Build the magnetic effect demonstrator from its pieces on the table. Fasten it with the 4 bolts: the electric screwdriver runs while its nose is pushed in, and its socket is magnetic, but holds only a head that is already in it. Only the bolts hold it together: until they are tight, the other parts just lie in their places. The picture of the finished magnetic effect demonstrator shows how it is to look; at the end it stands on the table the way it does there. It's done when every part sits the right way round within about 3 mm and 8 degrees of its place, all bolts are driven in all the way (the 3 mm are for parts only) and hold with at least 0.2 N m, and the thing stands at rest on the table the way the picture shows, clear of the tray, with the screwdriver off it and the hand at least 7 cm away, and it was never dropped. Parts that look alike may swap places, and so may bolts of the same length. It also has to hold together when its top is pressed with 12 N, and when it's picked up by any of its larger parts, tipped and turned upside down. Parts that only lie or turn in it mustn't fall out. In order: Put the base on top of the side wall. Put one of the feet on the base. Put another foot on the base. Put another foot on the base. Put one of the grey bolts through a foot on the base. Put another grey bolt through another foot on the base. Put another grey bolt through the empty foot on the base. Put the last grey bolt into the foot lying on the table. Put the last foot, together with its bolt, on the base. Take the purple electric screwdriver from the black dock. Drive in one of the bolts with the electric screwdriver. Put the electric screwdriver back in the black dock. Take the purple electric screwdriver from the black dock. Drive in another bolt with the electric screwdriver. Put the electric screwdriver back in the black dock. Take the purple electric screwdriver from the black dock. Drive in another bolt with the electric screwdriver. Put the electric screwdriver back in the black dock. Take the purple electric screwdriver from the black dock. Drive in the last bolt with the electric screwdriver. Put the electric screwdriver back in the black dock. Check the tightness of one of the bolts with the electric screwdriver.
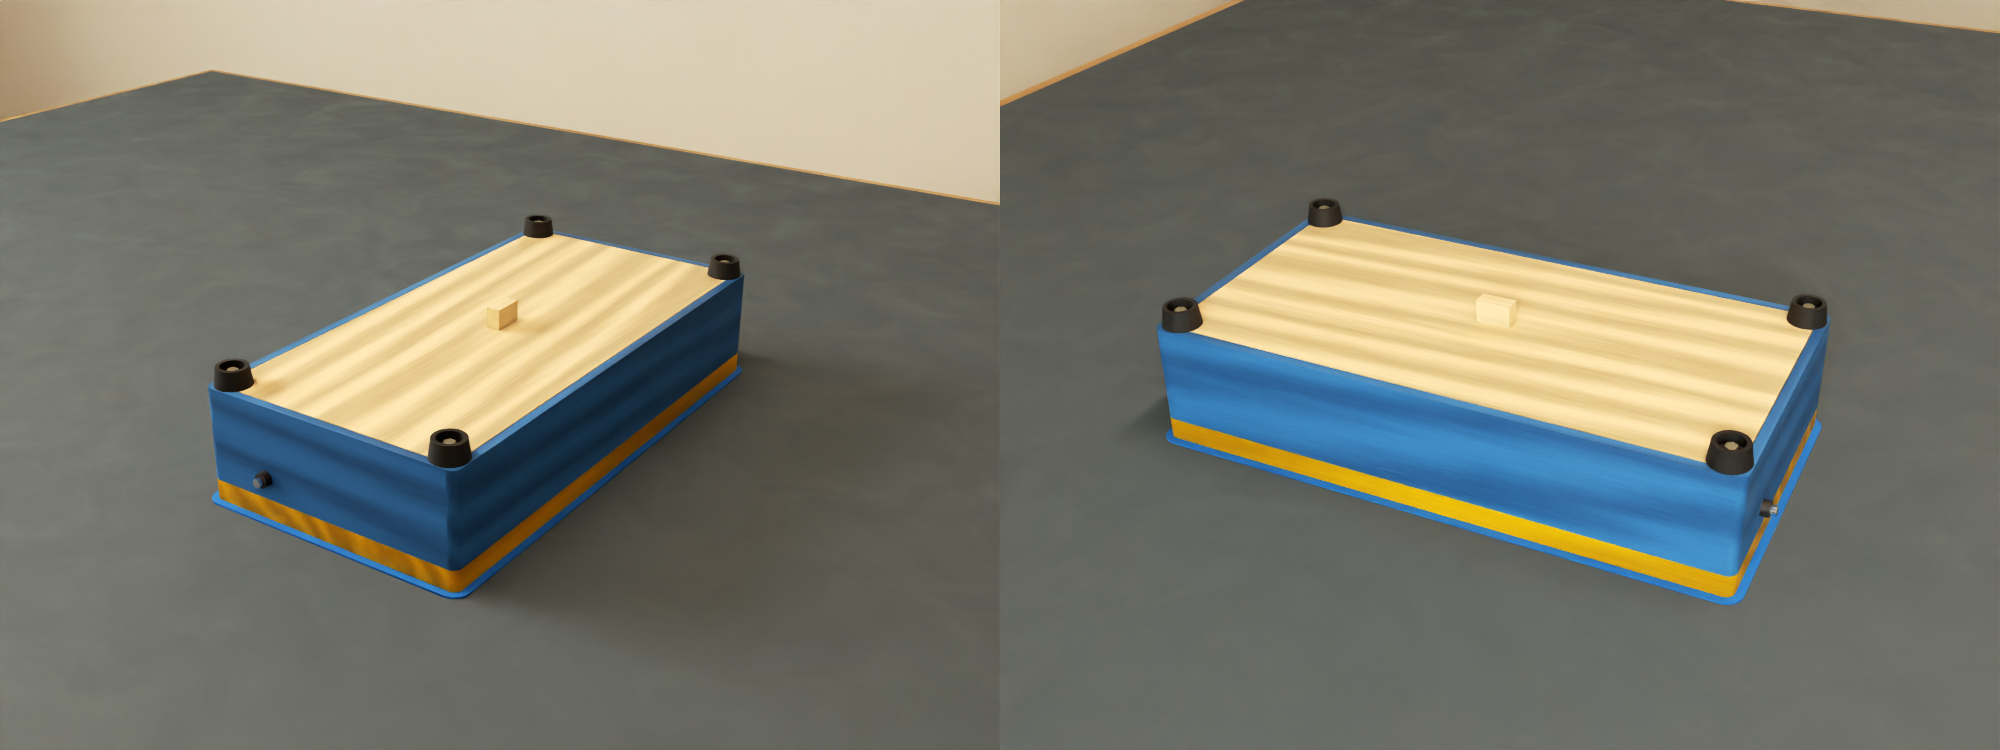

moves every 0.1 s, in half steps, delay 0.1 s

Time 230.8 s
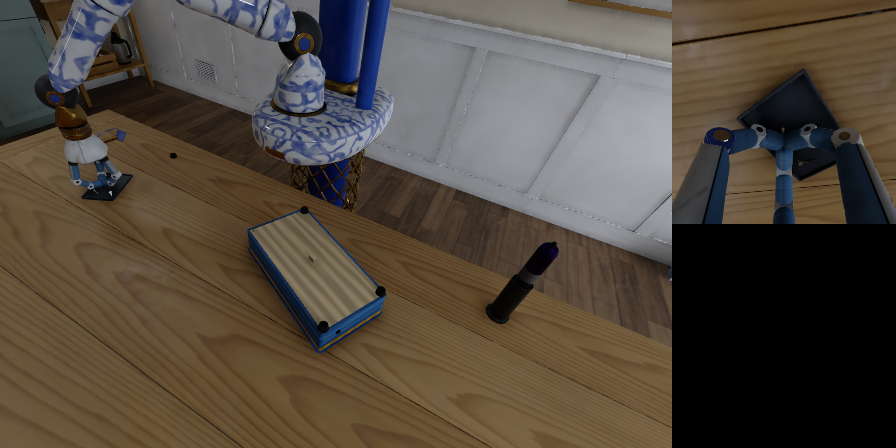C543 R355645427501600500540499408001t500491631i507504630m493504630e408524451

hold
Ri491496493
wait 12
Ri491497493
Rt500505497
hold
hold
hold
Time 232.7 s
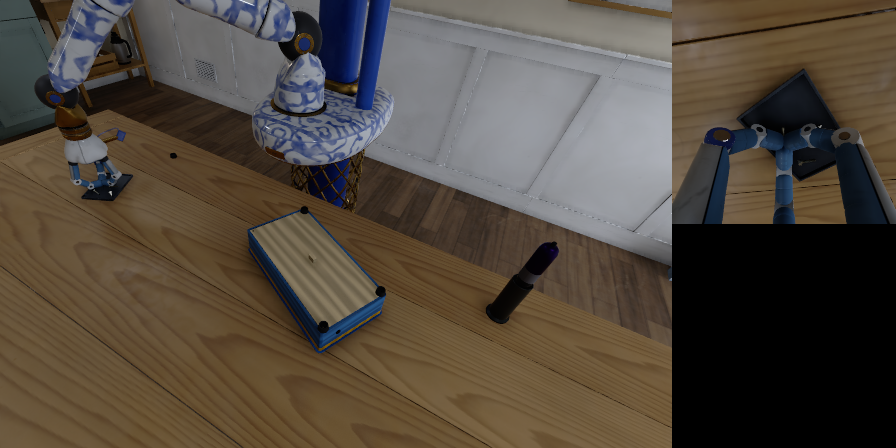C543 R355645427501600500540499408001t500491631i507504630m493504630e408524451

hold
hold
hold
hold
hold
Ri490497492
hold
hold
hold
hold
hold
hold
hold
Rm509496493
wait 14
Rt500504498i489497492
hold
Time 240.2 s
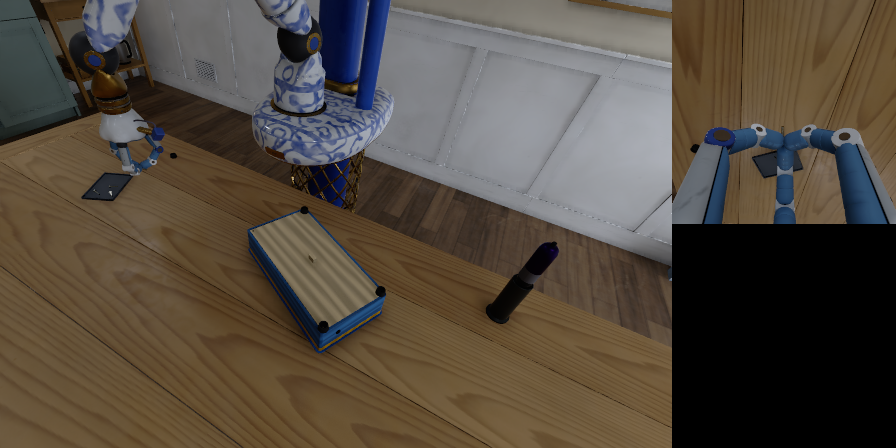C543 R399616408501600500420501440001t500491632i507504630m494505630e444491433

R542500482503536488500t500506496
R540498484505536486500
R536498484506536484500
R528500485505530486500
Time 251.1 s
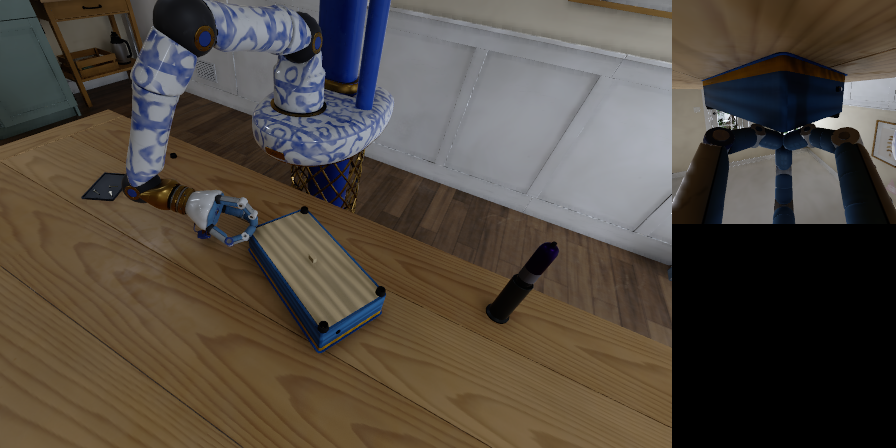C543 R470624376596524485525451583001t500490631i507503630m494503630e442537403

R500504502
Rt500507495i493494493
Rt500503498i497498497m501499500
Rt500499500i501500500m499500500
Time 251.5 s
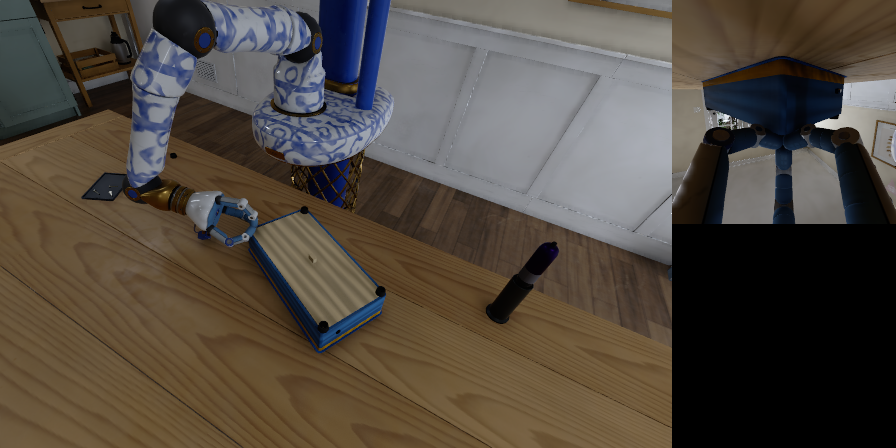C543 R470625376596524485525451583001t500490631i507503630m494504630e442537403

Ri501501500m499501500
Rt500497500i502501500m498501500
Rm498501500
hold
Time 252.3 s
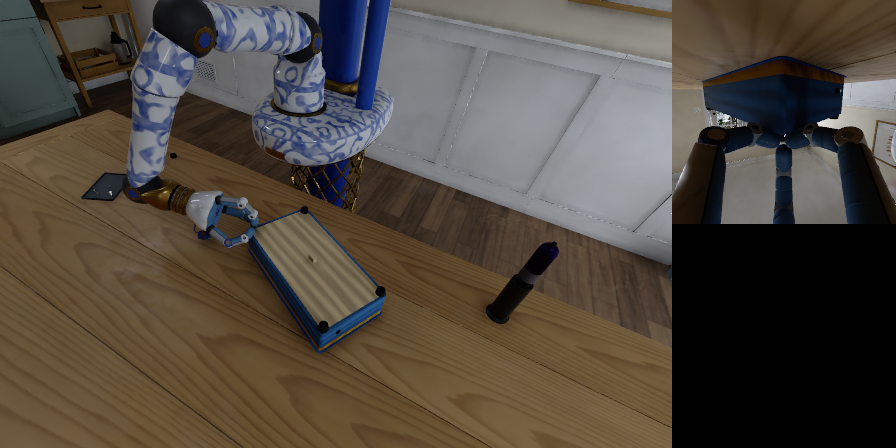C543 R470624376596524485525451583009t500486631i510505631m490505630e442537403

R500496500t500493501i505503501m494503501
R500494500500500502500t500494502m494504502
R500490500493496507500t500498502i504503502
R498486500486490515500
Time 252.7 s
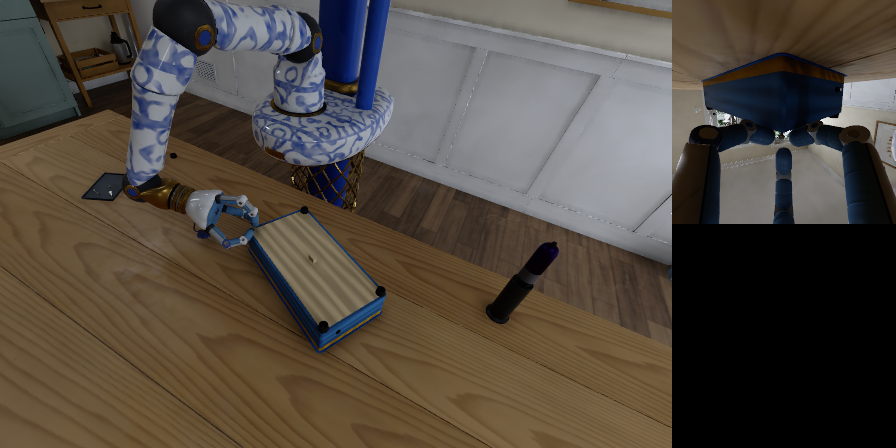C543 R470623376596526486525453585021t500479632i515508632m485509632e442535404

R498486498484486520500
R498486498484482522500
R500486496482482520500i501501500
R500488498482480520500
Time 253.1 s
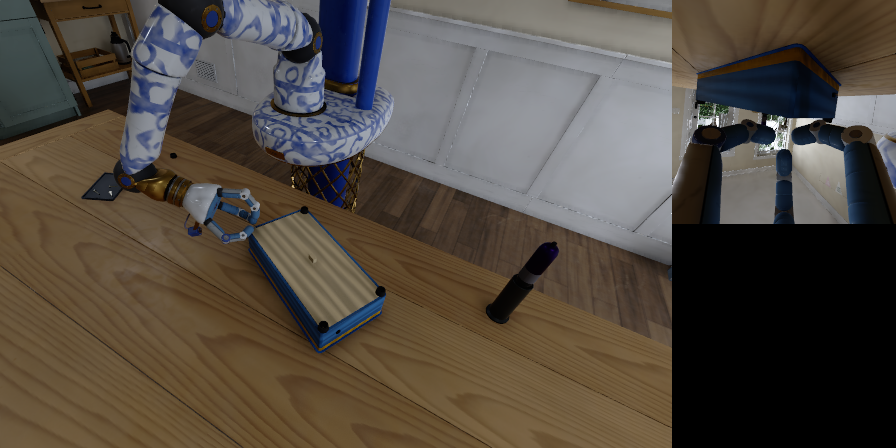C543 R470621376592539493521468592021t500481633i516509633m484509632e447527403

R500492498482480520500e533470495
R498496498482478520500
R500498498482478520500
R500498500482478520500
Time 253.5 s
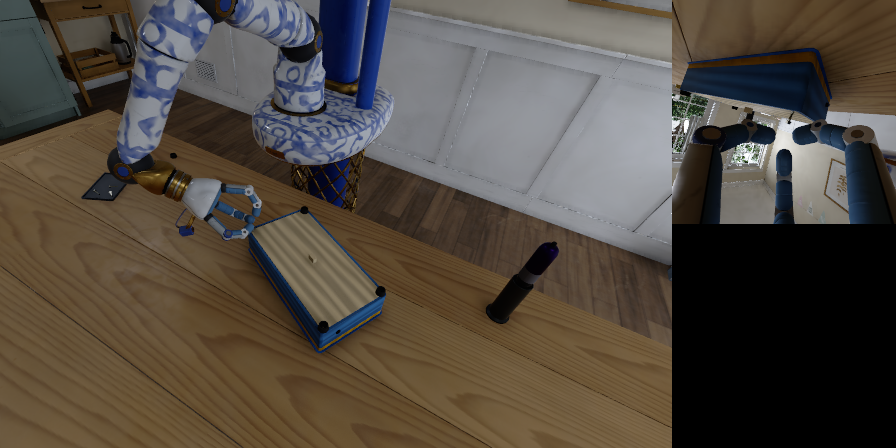C543 R469620376586552500510483598022t500481633i516509633m484509632e453521403

R500498500482478518500
R500500500482476518500
R500500500482476518500
R502498500482474516500
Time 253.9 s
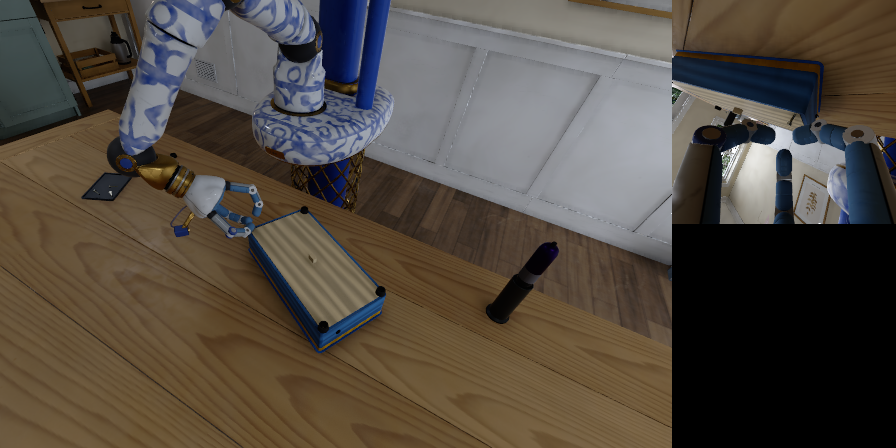C543 R469621376577563506494497600022t500481633i516509633m484509632e458516403

R500498500482474516500
R500500498482474516500
R500500500482474516500
R500498500482474516500
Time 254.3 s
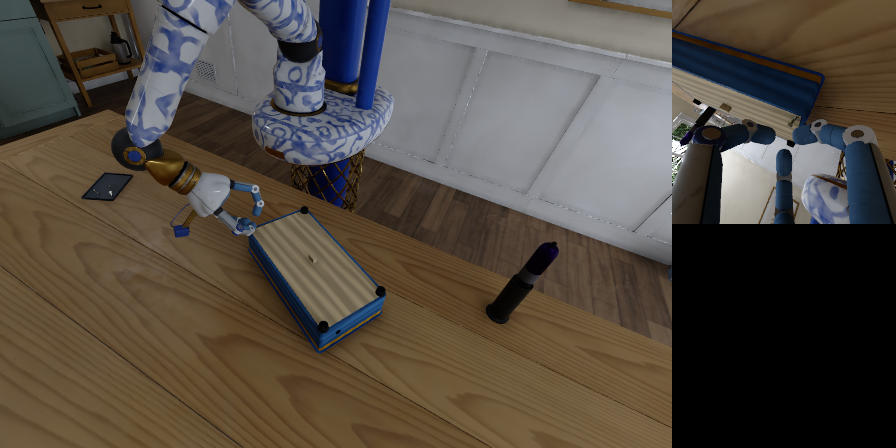C543 R469621376568573511475508596022t500481633i516509633m484509632e463512404

R502498500482474518500
R502498500482474518500
R502500500482472516500
R500500500482472516500
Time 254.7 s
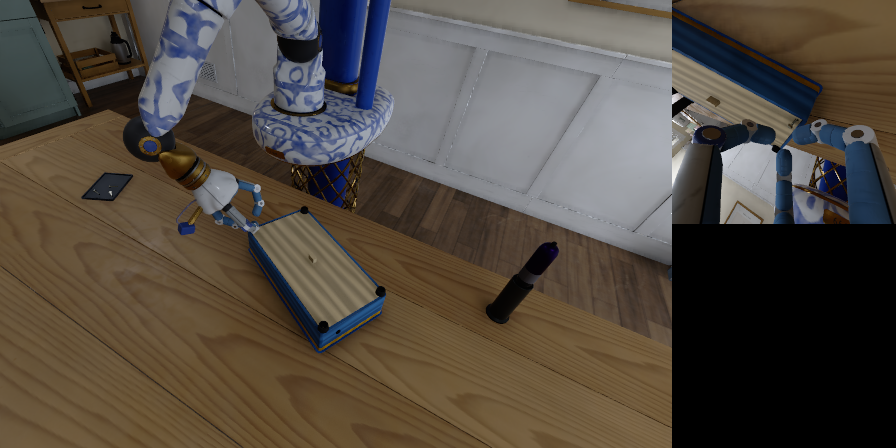C543 R469621376555582513455516588022t500481633i516509633m484509632e469507406

R502500500482472516500
R502498500484470516500
R500498500484470518500
R500500500482470518500
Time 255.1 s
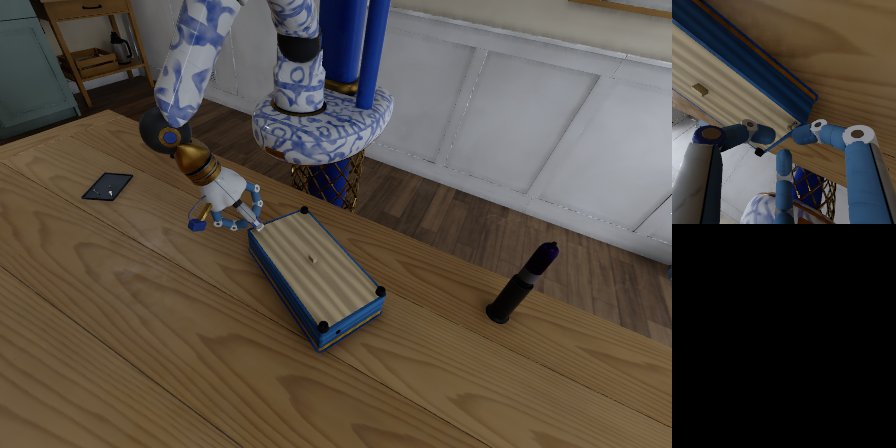C543 R468622376542590513435520573022t500481633i516509633m484509632e474502408

R502500502484470518500
R502500502484470518500
R502500500484470518500
R502500502486470519500
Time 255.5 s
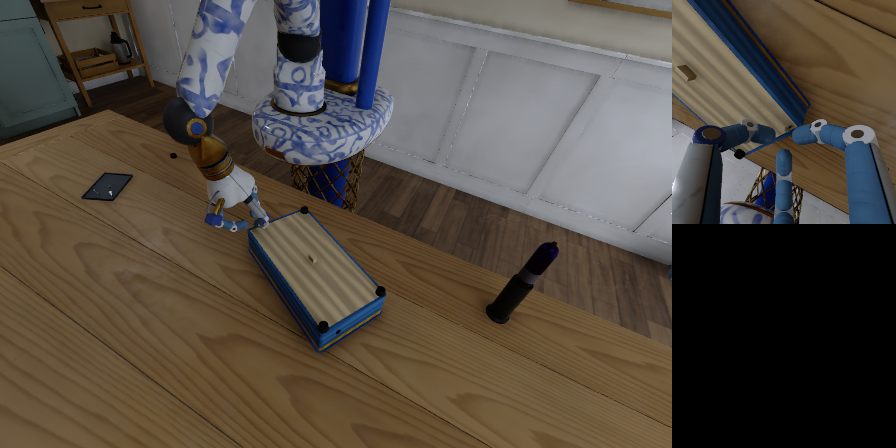C543 R468622377527596509418518555022t500481633i516509633m484509632e479497412

R500500500486468521500
R500500500486468521500
R502498500488468521500
R502500502490468521500
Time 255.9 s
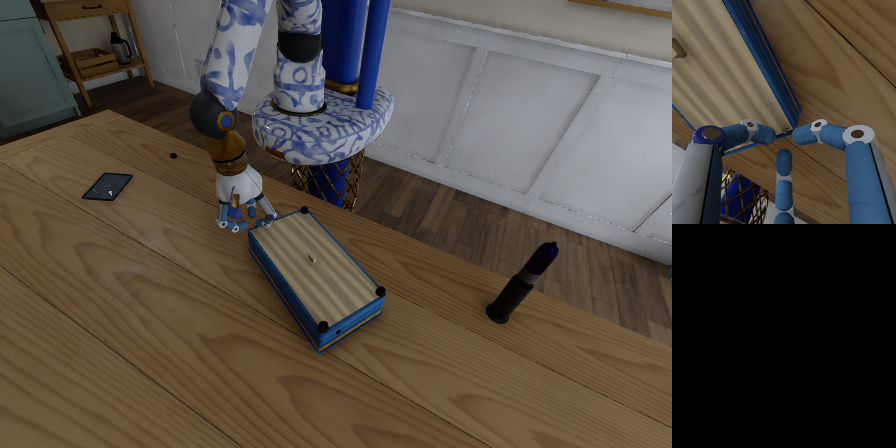C543 R468622377511599504406509532022t500481633i516509633m484509632e485493415

R502500500492472519500
R502500500494478516500
R500500500495488510500
R500500500498496504500
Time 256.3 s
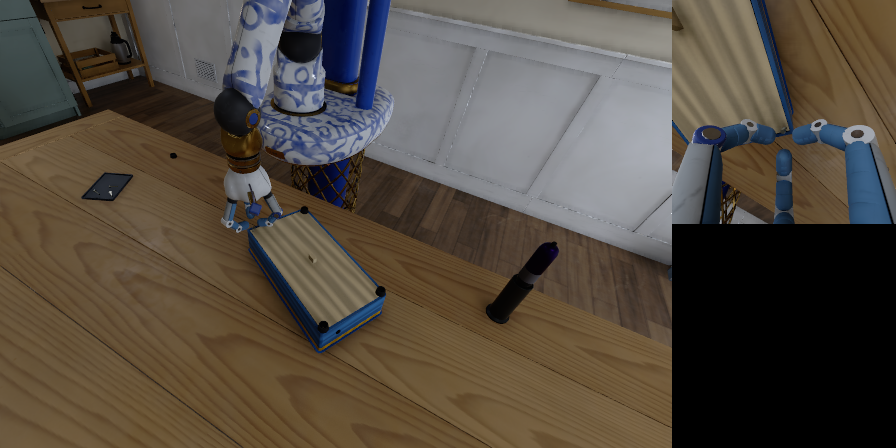C543 R467622377500600500401500516022t500481633i516509633m484509632e489492417

hold
hold
hold
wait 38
R500506500
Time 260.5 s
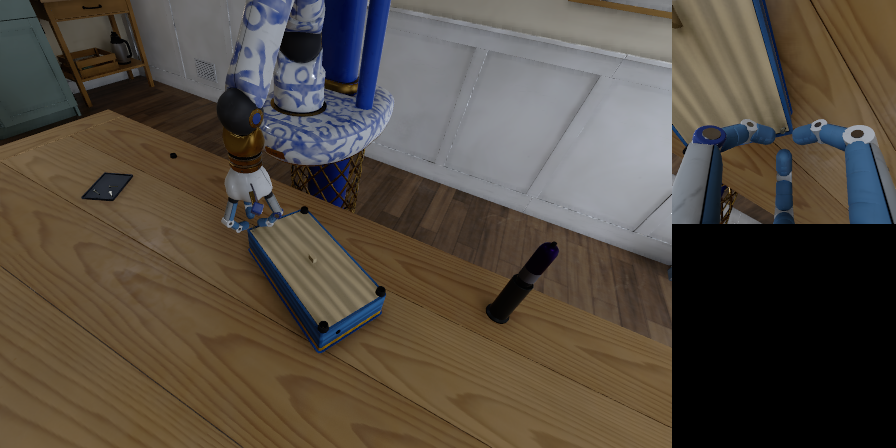C543 R468622376499600500401499516022t500481633i516509633m484509632e490492417

R500514500
R498516498
R498516500
R500514500
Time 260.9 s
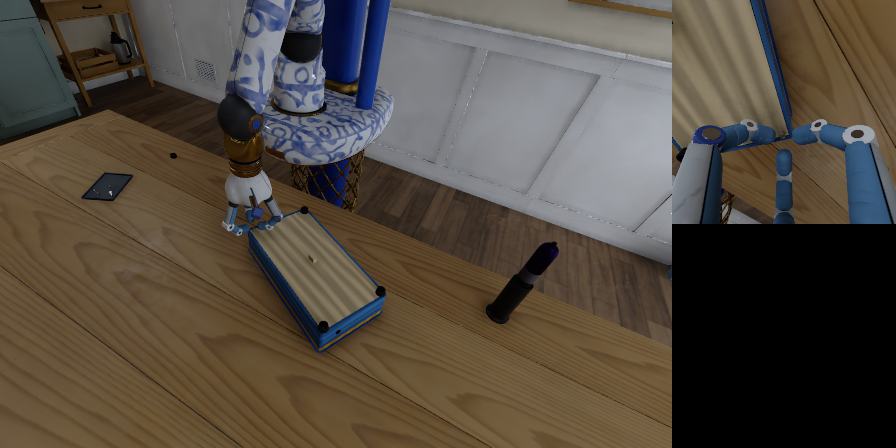C543 R467626376499600500401499516022t500481633i516509633m484509632e489494415

R500514500
hold
hold
R500500500t500502499i499500500
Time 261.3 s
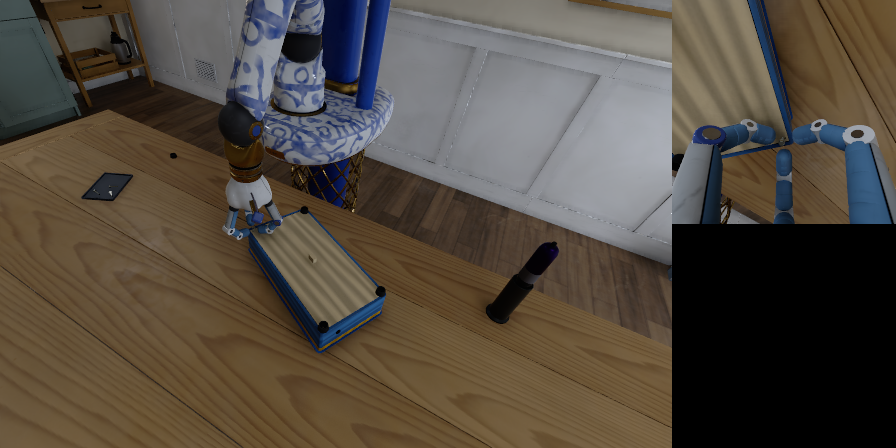C543 R467628376499600500401499516021t500482633i516509633m484509632e489495413

Ri498499499m501499500
Rt500504498i495497498m504497498
R500500502i496498498m504498498
Rt500503499i496498498m504498498
Rt500502499
Ri498499499m502499499
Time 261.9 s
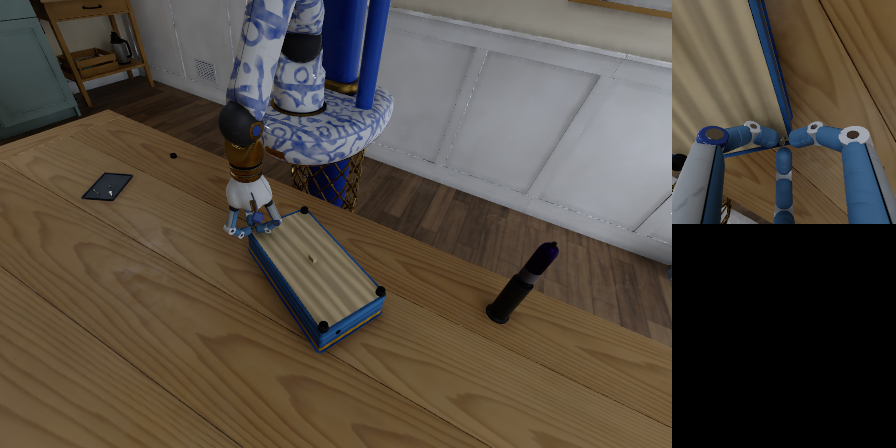C543 R467628377499600500401499516012t500485631i512507630m488507630e488495413

Rt500501500i499499500m501499500
Rt500501500i499499500m501499500
Rt500502500i499499500m501499500
Ri498499500m502499500
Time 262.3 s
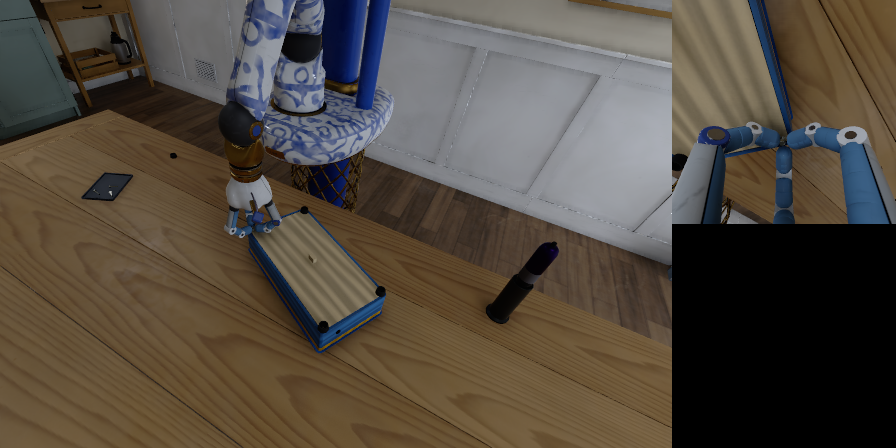C543 R467628376499600500401499516009t500487631i511506630m489506630e488495413

Rt500502500
Rm502499500
Rt500502500i499499500
R498498502i499499500
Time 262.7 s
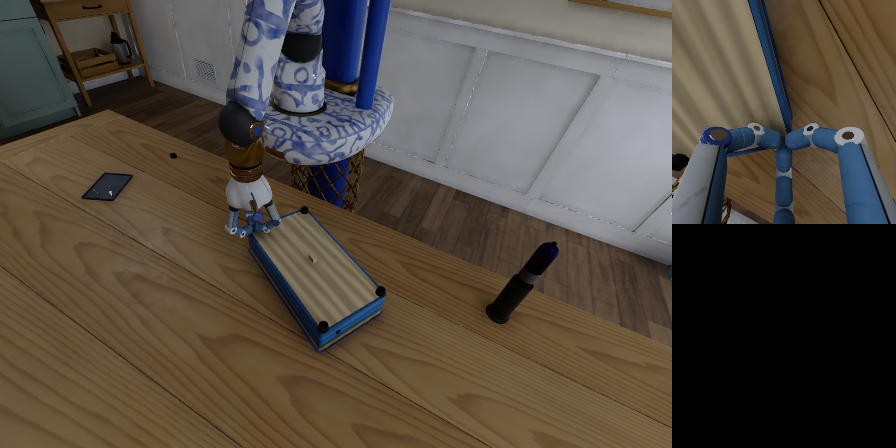C543 R467628377499600500401499516006t500489631i509505630m491505630e488495413

Ri498499500m502499500
R500500500t500502500
hold
R500500500t500502499i498499499m502498499
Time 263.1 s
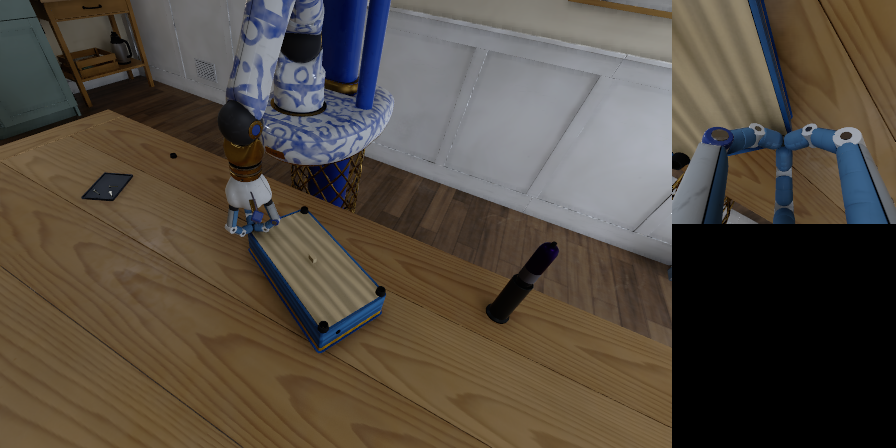C543 R467627377499600500401499516004t500490631i508505630m492505631e488495414

R500498500t500502499
hold
Rt500502499
R500498500m502499499
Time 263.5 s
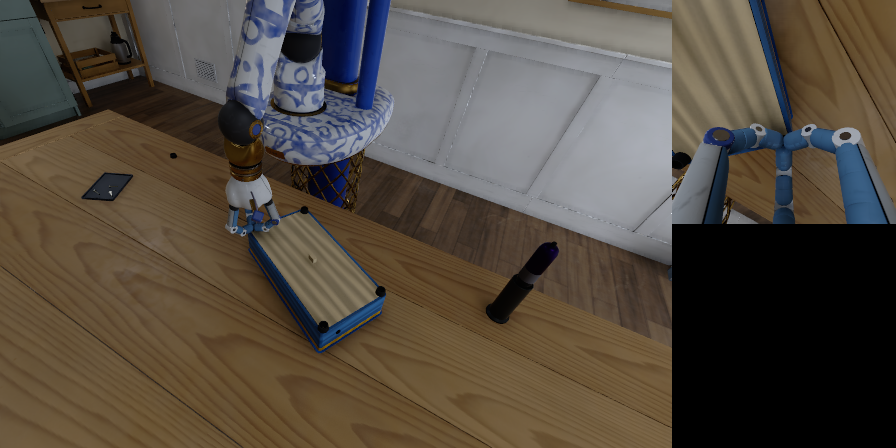C543 R467627377499600500401499516002t500490631i507504630m492504630e489495414

hold
R498496500
R498494500m502499499
R500494500
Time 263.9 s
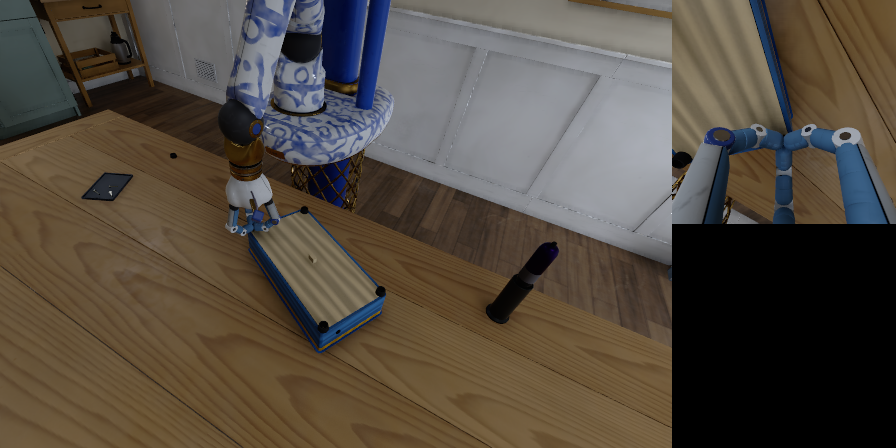C543 R467626377499600500401499516002t500491631i507504630m493504630e489494414

hold
Ri498499499
hold
hold
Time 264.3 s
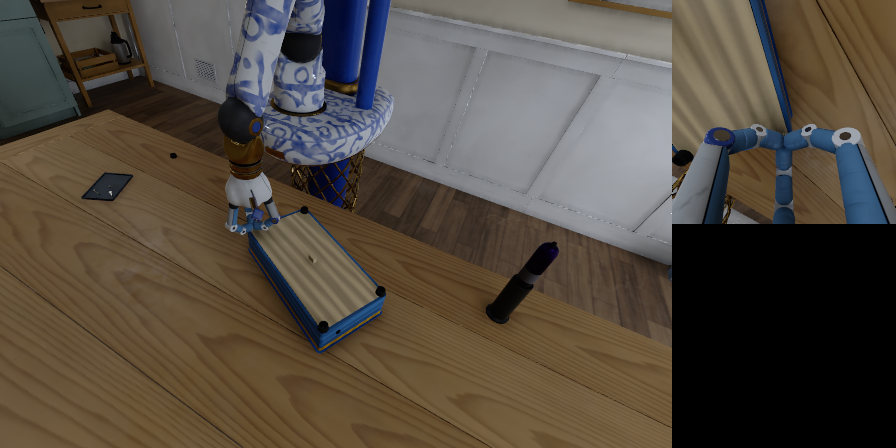C543 R467626377499600500401499516002t500491631i507504630m493504630e489494414

hold
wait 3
Rm503499499
hold
hold
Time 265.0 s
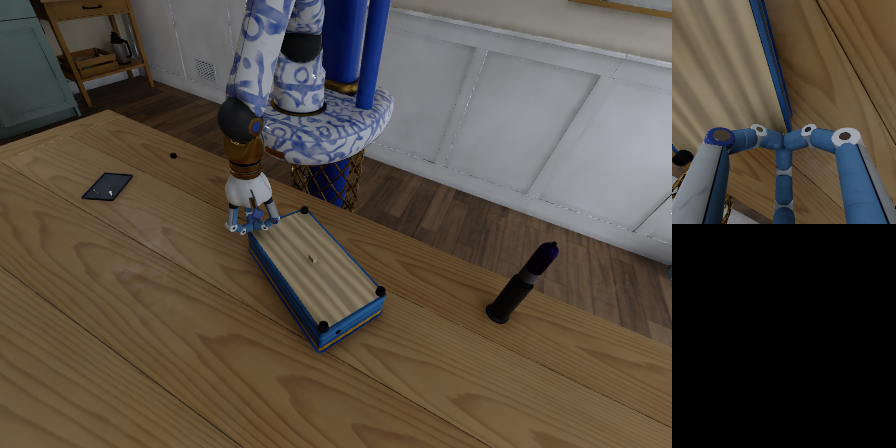C543 R467626377499600500401499516001t500491631i507504631m493504631e489494414

Rt500502500i497498499
hold
Ri497498498
Rm504499498
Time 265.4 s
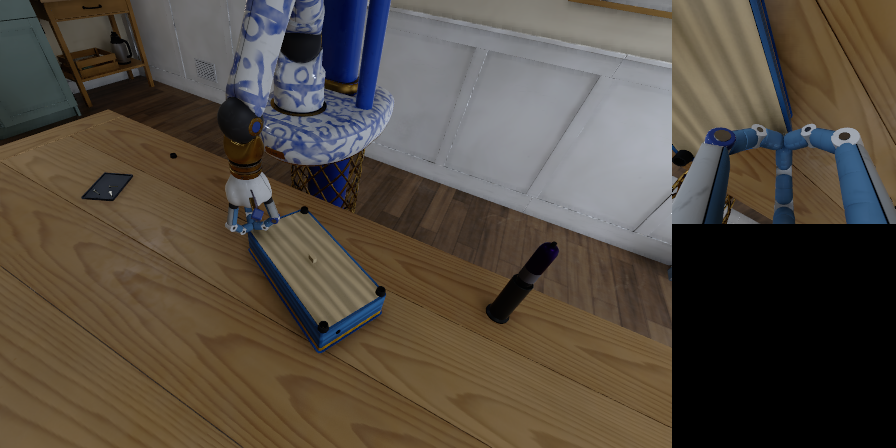C543 R467626377499600500401499516001t500491631i507504631m493504631e489494414

Rt500502499i497498497
hold
hold
hold
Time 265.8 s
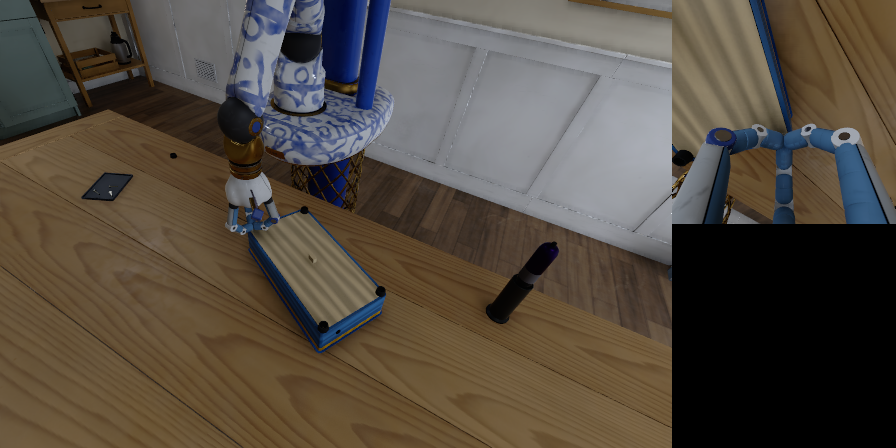C543 R467626377499600500401499516001t500492631i507504631m493504631e489494414

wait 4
Rm504499497
hold
hold
Rt500502500
hold
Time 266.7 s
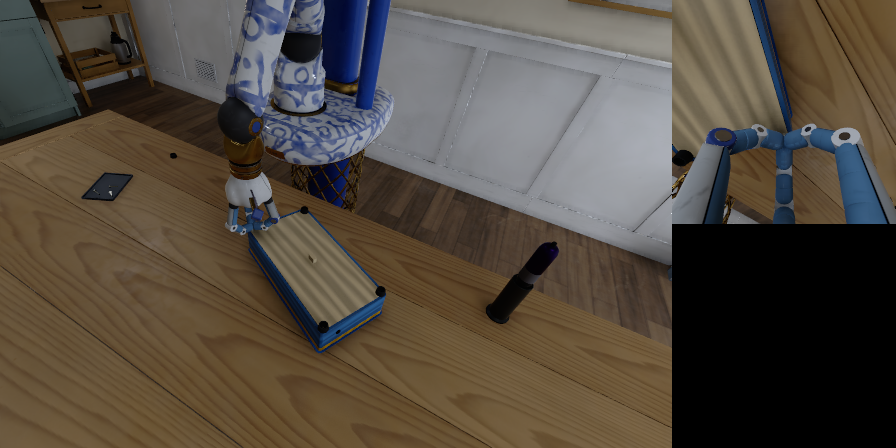C543 R467626377499600500401499516001t500492631i507504631m493504631e489494414

hold
hold
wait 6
R500496500i496498497
R498490502
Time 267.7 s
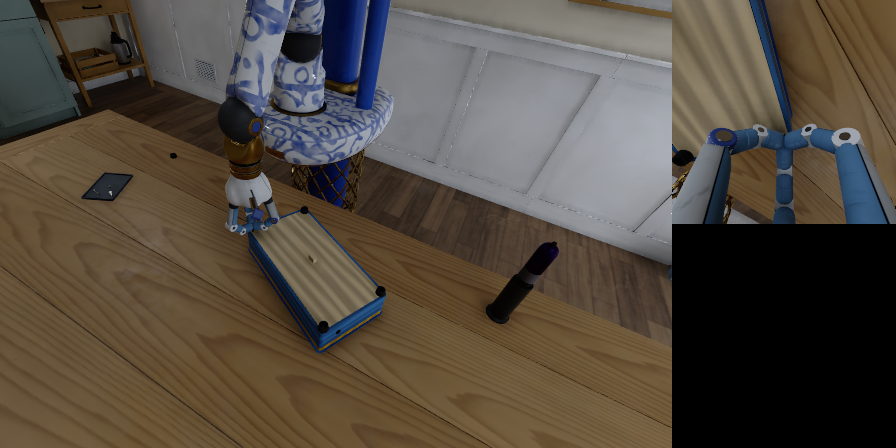C543 R467626377499600500401499516000t500492632i507505631m494504631e489494415

R500482500i496498498m502498498
R502470496i497498499m502498499
R509466491500498500500
R514470483500494500500
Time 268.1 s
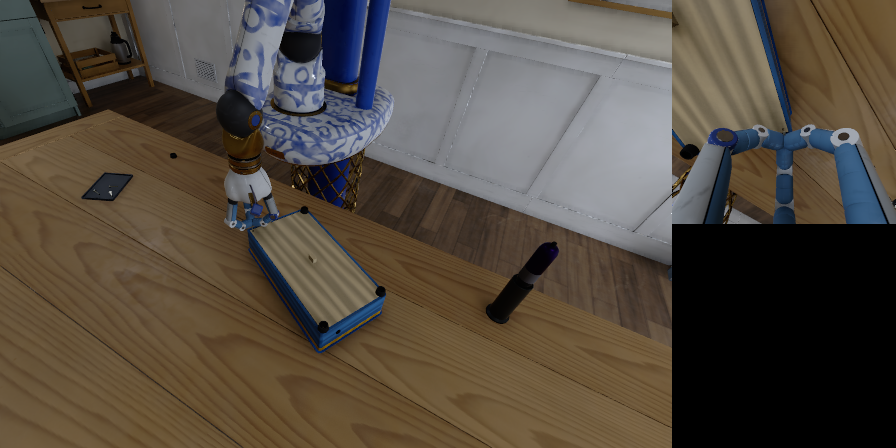C543 R468621376499600500401499516000t500493632i506504631m494504631e490491418

R523478468502494500500
R537486452502492500500
R547492436500490500500
R552496427500488500500t500502499
